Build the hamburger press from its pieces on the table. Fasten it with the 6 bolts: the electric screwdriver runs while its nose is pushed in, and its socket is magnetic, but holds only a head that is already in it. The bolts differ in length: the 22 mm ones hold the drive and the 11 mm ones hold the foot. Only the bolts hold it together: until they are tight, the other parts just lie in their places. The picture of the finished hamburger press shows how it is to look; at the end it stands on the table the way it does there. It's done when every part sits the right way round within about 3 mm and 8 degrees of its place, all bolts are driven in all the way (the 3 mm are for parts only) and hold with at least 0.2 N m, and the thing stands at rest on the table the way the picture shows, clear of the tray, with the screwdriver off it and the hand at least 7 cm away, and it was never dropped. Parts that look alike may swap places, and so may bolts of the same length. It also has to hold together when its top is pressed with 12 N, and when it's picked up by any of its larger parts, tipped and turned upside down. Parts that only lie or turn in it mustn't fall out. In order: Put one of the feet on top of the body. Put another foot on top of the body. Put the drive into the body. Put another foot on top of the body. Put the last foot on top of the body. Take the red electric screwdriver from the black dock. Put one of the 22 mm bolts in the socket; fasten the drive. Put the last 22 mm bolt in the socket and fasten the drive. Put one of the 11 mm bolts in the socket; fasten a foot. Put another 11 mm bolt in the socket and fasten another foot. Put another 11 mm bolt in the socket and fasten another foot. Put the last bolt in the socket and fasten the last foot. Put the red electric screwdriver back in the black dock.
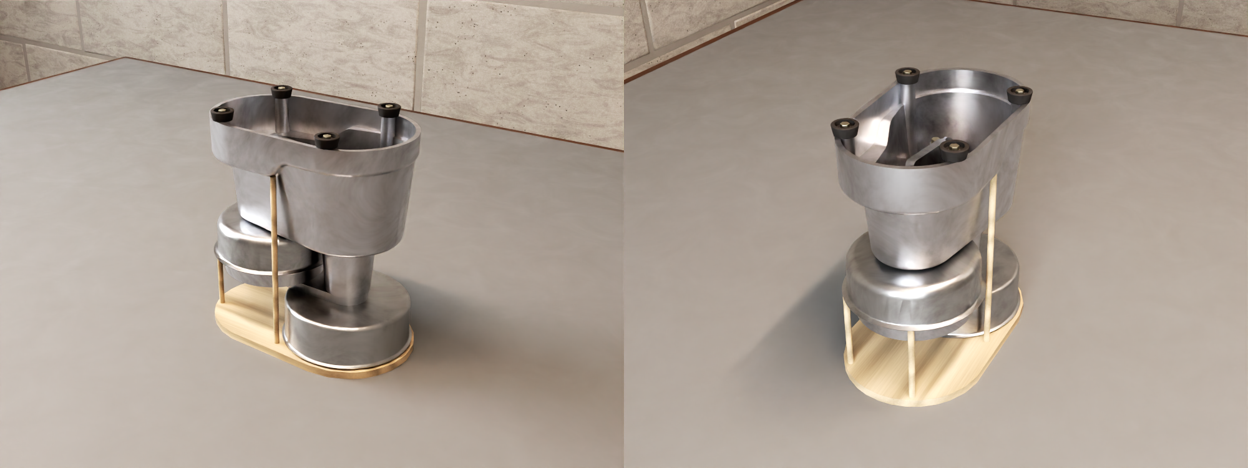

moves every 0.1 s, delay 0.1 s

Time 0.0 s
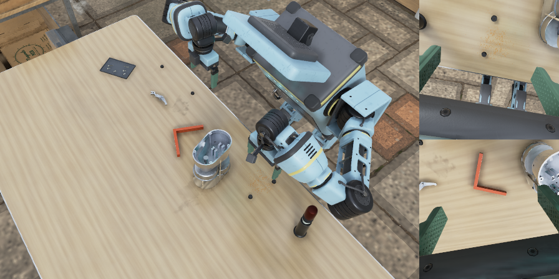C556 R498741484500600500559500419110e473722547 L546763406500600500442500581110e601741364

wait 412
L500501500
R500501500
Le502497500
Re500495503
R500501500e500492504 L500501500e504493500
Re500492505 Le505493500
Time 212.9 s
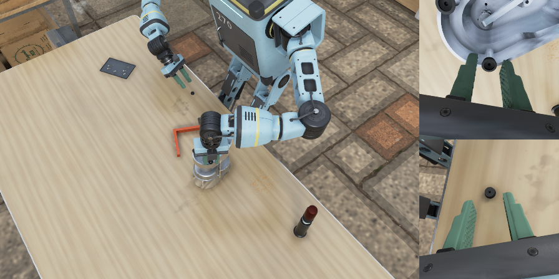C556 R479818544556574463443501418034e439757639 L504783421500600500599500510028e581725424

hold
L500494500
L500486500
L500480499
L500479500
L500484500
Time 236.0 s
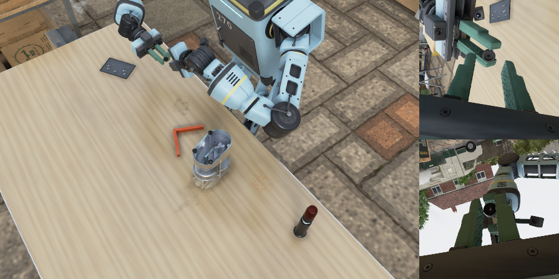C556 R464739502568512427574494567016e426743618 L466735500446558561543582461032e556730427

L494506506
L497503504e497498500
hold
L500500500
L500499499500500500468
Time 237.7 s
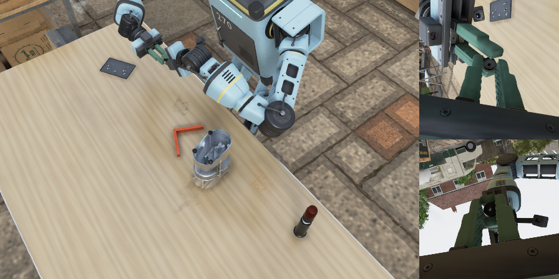C556 R464739502568512427574494567016e426743618 L464737502445558560543582461016e554730427

hold
hold
hold
R500500501
R495499506
R489498512
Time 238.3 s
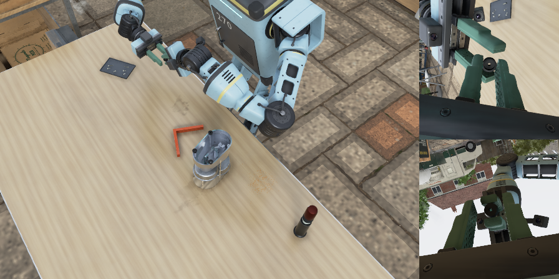C556 R464739502568512427574494567032e426743619 L464737502445558560542582461016e554730427

R484498517
R482498519
R486498515
R492498508
R496499503
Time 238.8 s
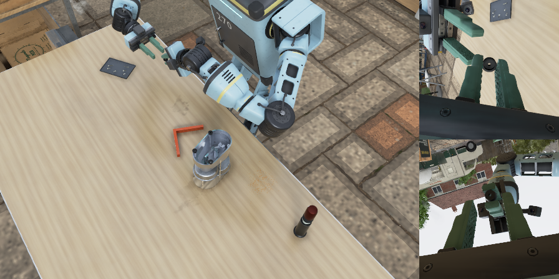C556 R456737510567512427574494567032e427741627 L464737502445558560542582461016e554730427

hold
hold
hold
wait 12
L502502498500498498500
L506505494502495494500
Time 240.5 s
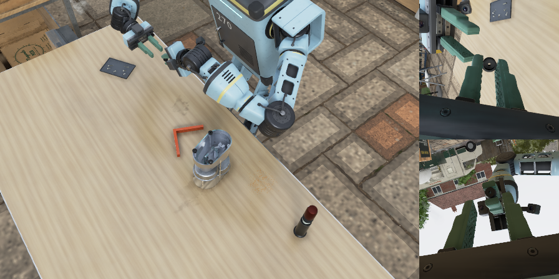C556 R456737511568512427574494567032e427741627 L464737502445558560543582461016e554730427

L513509486504490487500
L522515476507483478500
L529520469509477472500
L532523465508473469500
L534524464507470469500
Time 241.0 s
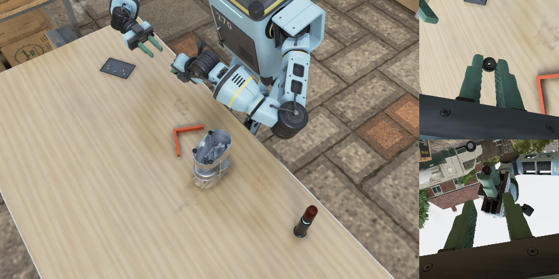C556 R456737511568512427574494567032e427741627 L476746488453573550582557493016e566727424

L535524463506467470500e530487496
L535524463505465471500
L534523463504464473500
L534524462502463474500
L535524462500462476500
